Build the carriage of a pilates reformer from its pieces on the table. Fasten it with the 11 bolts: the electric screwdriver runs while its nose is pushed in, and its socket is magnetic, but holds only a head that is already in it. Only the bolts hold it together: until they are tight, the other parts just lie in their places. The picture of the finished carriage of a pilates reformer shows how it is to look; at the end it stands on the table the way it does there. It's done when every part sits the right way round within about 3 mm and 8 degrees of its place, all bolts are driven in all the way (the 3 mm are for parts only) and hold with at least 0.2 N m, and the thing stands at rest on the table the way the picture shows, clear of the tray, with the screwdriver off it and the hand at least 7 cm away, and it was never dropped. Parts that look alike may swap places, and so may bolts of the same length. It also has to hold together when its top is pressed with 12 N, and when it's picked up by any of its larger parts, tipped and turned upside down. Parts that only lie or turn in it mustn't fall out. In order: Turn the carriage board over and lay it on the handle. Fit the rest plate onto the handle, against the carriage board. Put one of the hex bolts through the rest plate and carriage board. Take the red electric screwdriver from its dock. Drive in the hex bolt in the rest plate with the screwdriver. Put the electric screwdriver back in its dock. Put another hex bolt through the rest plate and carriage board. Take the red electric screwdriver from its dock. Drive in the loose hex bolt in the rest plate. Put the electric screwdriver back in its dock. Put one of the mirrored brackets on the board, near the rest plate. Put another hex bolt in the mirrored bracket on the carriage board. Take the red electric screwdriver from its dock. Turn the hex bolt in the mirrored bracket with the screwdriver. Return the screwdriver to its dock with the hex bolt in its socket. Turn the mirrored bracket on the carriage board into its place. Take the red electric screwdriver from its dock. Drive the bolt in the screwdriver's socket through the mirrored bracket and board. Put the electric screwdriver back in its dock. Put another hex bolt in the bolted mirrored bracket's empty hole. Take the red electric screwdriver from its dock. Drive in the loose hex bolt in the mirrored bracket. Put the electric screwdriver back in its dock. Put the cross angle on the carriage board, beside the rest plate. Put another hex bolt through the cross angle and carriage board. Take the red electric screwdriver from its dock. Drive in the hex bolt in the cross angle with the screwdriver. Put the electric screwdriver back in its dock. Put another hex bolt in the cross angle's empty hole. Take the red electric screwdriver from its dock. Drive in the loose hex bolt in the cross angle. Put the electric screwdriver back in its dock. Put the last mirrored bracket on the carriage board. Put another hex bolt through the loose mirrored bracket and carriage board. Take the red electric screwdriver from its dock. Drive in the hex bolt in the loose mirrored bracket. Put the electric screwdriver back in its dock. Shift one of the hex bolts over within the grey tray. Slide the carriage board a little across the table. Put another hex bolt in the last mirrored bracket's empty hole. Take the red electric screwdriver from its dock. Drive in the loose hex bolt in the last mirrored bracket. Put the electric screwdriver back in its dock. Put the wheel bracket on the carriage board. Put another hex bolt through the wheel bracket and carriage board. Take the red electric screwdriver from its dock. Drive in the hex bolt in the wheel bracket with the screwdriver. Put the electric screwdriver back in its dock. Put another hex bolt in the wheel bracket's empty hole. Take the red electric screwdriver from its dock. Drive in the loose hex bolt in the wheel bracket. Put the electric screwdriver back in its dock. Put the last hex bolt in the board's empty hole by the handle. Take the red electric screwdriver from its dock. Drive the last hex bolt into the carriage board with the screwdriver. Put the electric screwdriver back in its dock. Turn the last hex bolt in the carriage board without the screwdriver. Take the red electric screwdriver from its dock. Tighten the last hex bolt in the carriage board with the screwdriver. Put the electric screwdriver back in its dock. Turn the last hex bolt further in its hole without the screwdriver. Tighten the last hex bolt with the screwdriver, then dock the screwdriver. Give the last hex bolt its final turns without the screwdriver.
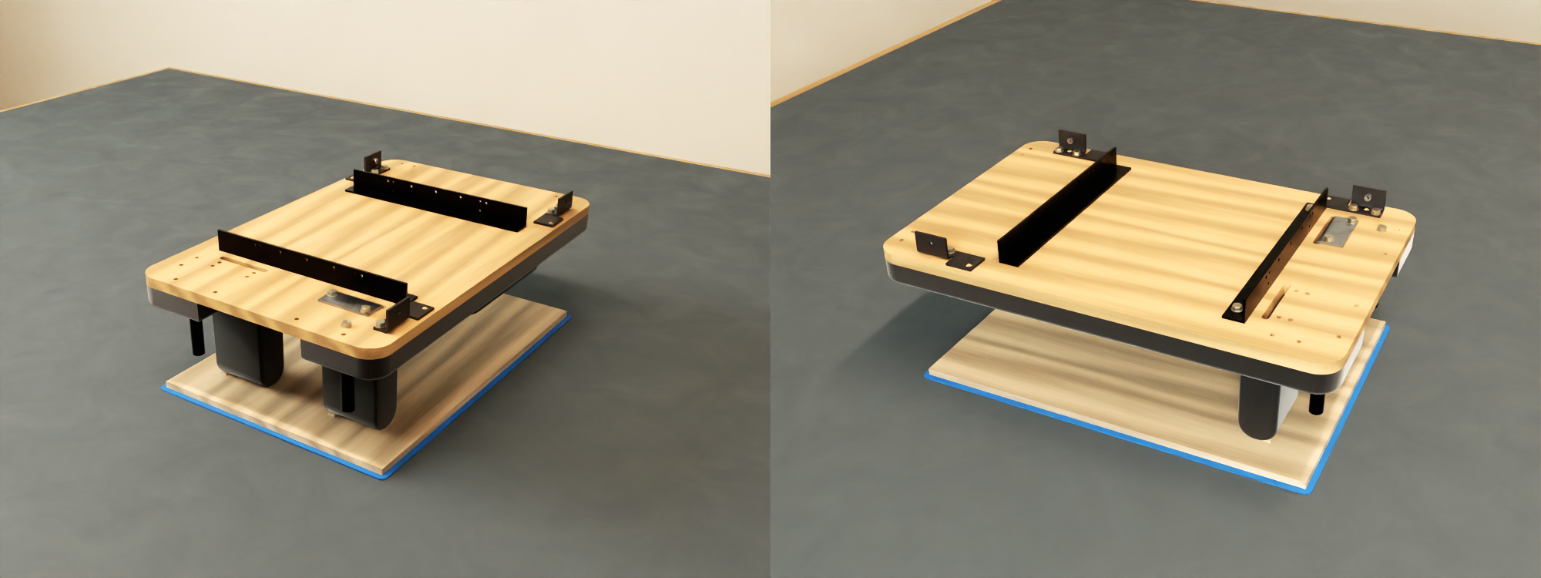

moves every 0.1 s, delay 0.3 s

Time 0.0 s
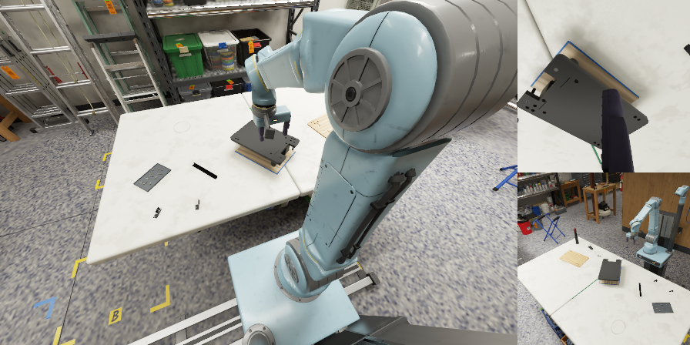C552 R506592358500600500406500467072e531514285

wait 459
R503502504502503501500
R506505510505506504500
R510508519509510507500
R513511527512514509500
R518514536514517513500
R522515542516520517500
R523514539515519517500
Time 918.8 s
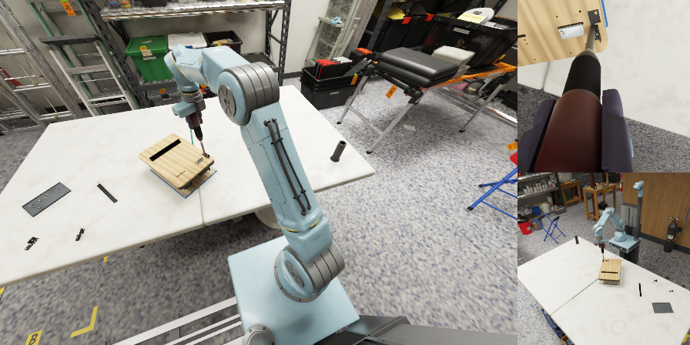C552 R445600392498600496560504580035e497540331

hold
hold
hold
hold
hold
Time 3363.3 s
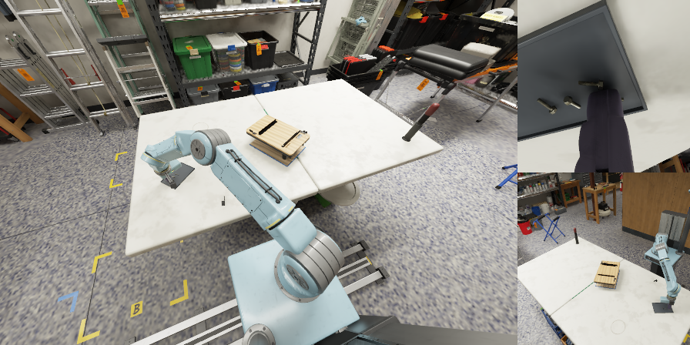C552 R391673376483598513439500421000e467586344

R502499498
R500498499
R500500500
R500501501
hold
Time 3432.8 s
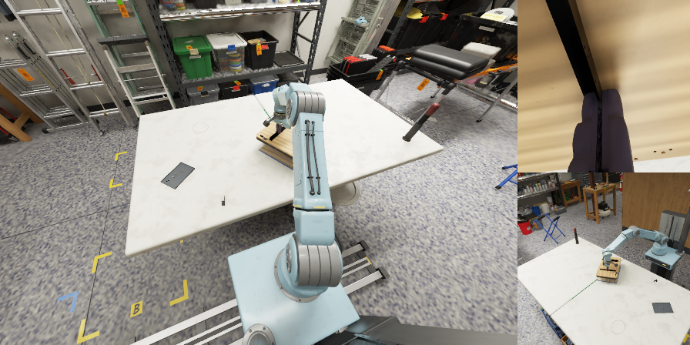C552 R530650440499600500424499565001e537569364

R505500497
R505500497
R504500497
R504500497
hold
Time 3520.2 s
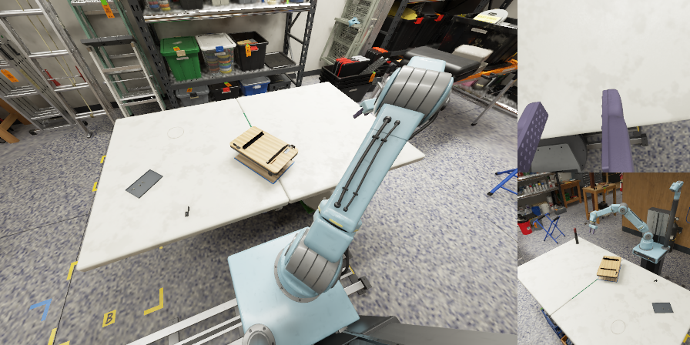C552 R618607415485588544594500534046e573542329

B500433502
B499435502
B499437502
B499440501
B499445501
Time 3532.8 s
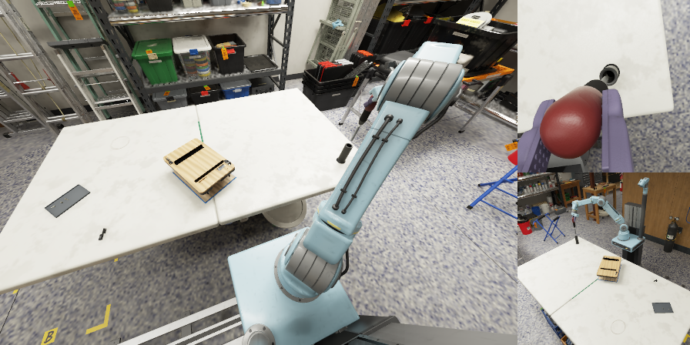C552 R617591411485588546595499533035e573537326

R446503495498493500500
R446502495498493499500
R446500495499493499500
R447501495499492500500
R447503495498492500500
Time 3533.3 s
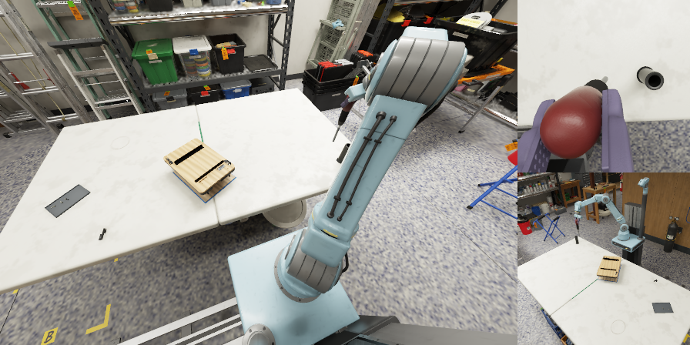C552 R591590409482589542590498543035e559528319

R447502496499493500500e486494491
R446500496499493500500
R447500494499493500500
R445501493499493500500
R445501494499493500500
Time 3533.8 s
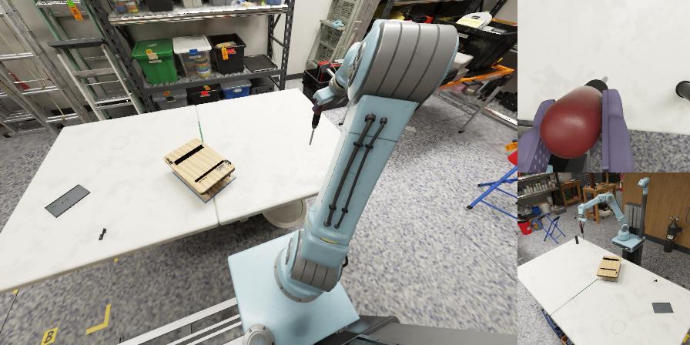C552 R561592407478590537583498555035e548523313

R445501495499492500500
R444500495499492500500
R444498494500493501500
R441499495500493501500
R442500496499493500500
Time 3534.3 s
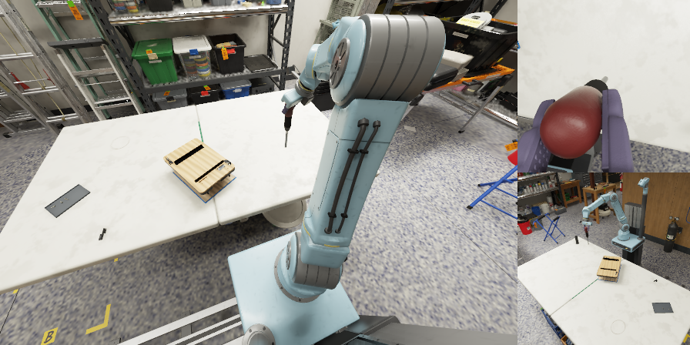C552 R531593404473591532575498566035e539521310

R444501496499492500500
R447502495500492501500
R449502494500493501500
R448501494500493501500e487505509
R446500495500493501500
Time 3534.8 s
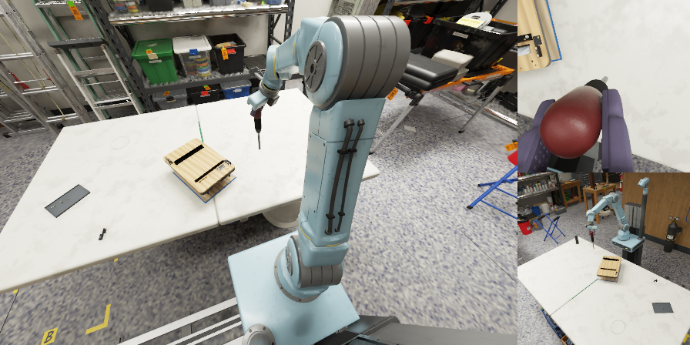C552 R500593402469591527565499576035e531521312

R445500497500493501500
R444500497500492501500
R445501496500492501500
R444501495500493501500
R444501494500493501500
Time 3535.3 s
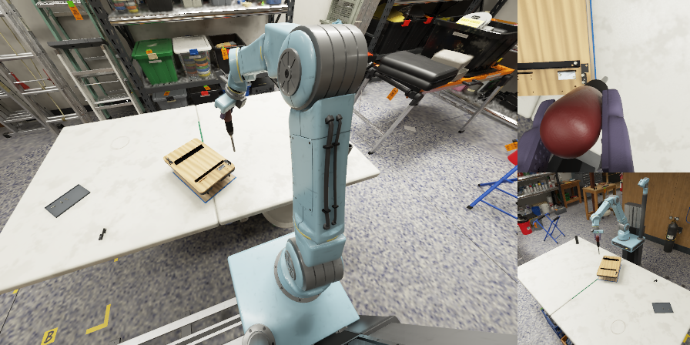C552 R470594399464590523554500584035e522524317

R444500494501493501500e475516515
R445499496501492501500
R445499497500492502500
R444500496500493502500
R445501495501493501500
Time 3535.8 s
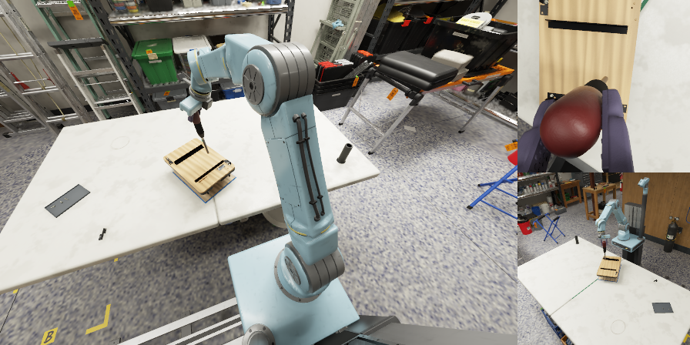C552 R439595397460590518542500591035e508532325

R447500495501493501500
R453500496501494502500
R461501497501495502500
R470503496501496501500
R478505496500497501500
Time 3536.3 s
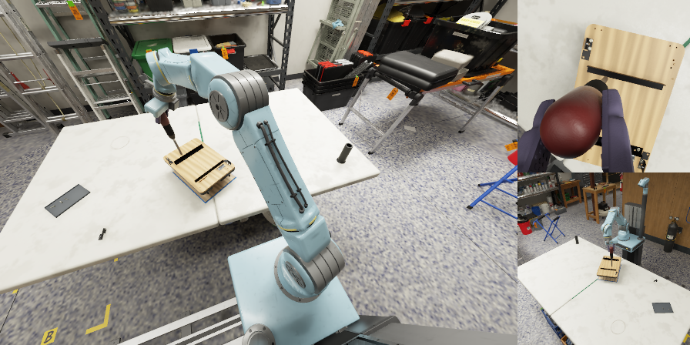C552 R409595395457589513529500596035e490545332

R489506498
R496506500
R500504500
R501503500
hold
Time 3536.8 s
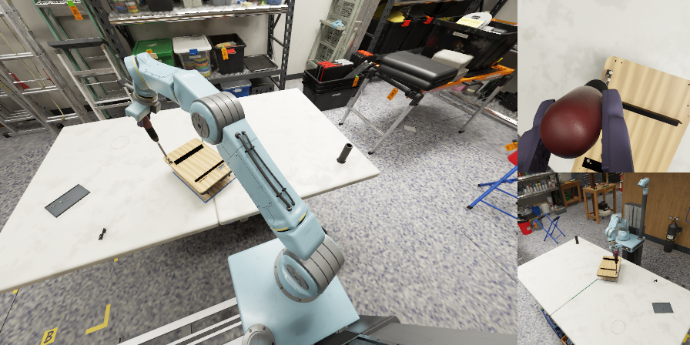C552 R394597393454588511522500597035e479556334

hold
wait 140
R500499501
R500499505
R500500508500500501500
R499503507
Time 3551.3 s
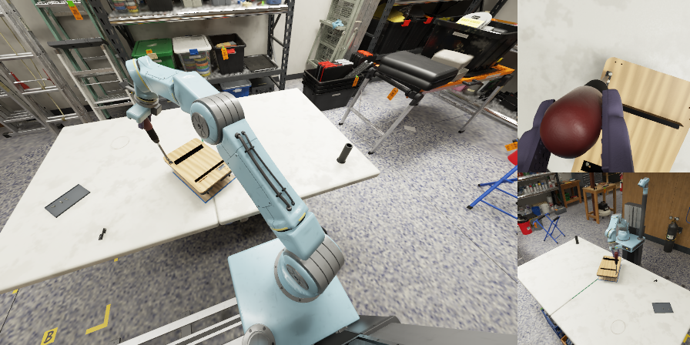C552 R394599394454588511522500597035e479556335

R499503503
R499504500
R500502500
R501501500
hold
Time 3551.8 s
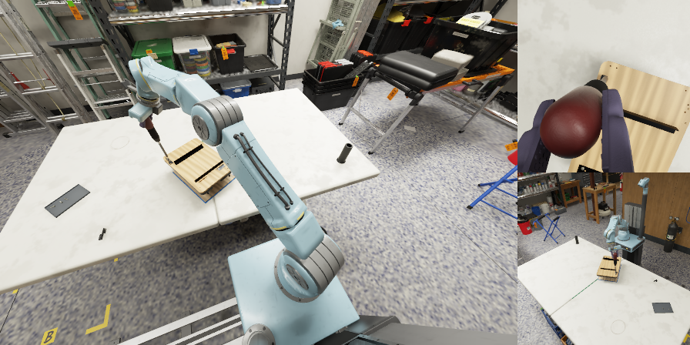C552 R394600396453588511522500597035e478559336

hold
hold
hold
hold
R500499500
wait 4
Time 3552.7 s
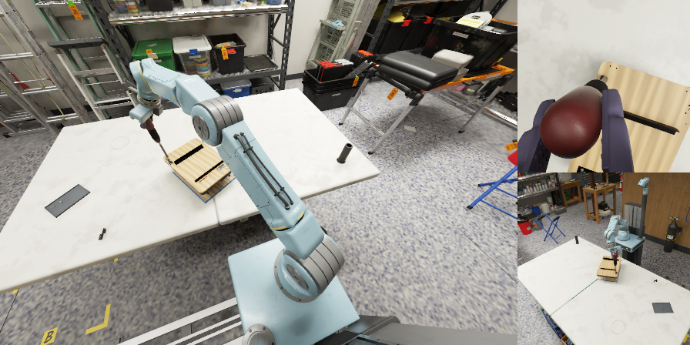C552 R394601397453588511522500597035e478559337

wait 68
R501499500
R502499499499500501500
hold
R501498500
hold
hold
hold
hold
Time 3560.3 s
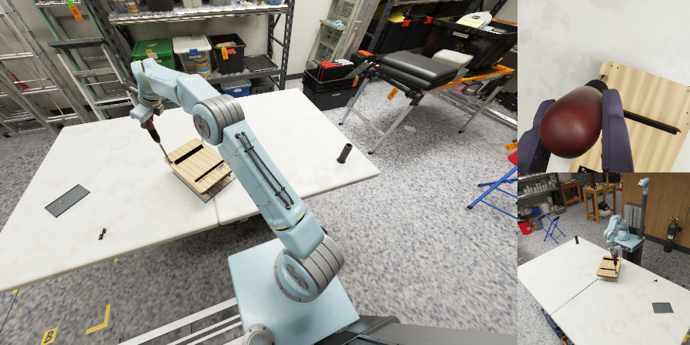C552 R394601396452587510522501597035e479559337

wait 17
R499499499501500499500
R497499497
R497499497501500499500
hold
hold
hold
hold
